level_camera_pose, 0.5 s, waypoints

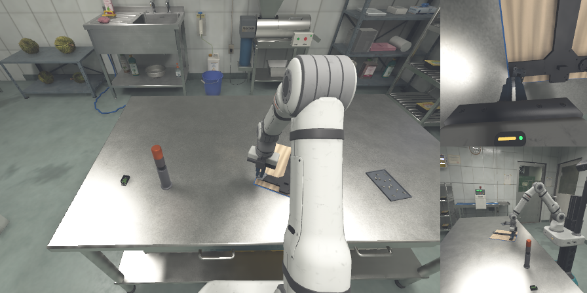R 164 681 560, 0 100 0, 91 0 -42, 7. Base. Head 0 43. Camera 731, 0 69 73, 100 0 0
R541670390500600500591500458007 B500500500 E500500

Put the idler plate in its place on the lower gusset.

R541672390500600500591500458000 E502500
